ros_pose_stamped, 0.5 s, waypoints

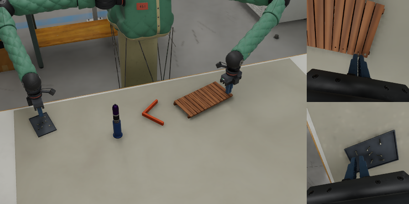R 540 -702 41, 0 0 -100, 99 12 0, 9. L 678 287 61, 0 0 -100, -30 95 0, 4. Base. Camera 1988 -551 1357, -70 22 -68, 29 96 1
right_pose: {position: {x: 0.5401, y: -0.7018, z: 0.0411}, orientation: {x: -0.664, y: -0.747, z: 0.000, w: 0.001}}
right_gripper: {position: 0.0092}
left_pose: {position: {x: 0.6783, y: 0.2873, z: 0.0611}, orientation: {x: 0.152, y: -0.988, z: -0.001, w: 0.000}}
left_gripper: {position: 0.0045}
base: {forward: 0.0000, left: 0.0000, turn_left: 0.000}

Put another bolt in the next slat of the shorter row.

right_pose: {position: {x: 0.5387, y: -0.7005, z: 0.0272}, orientation: {x: -0.657, y: -0.754, z: 0.001, w: 0.000}}
right_gripper: {position: 0.0096}
left_pose: {position: {x: 0.6787, y: 0.2874, z: 0.0529}, orientation: {x: 0.152, y: -0.988, z: -0.001, w: 0.000}}
left_gripper: {position: 0.0000}
base: {forward: 0.0000, left: -0.0001, turn_left: 0.000}
